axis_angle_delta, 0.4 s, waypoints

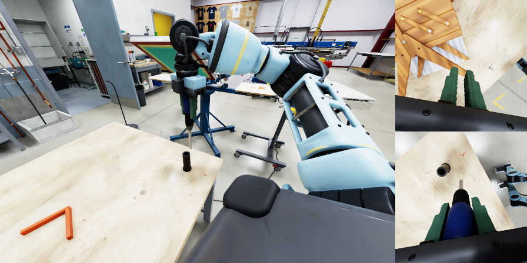R 470 -349 366, -1 0 -100, -100 9 1, 34. L 452 337 282, 0 0 -100, -77 -64 0, 12. Base. Head -48 34. Camera 175 -66 565, 55 -62 -56, -74 -67 0

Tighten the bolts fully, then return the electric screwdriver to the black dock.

right position: 5.8 -3.0 -5.9; rotation: -0.01 0.00 -1.00 27.4; gripper: 2.4
left position: 0.0 0.0 0.0
base: 0.0 0.0 0.0
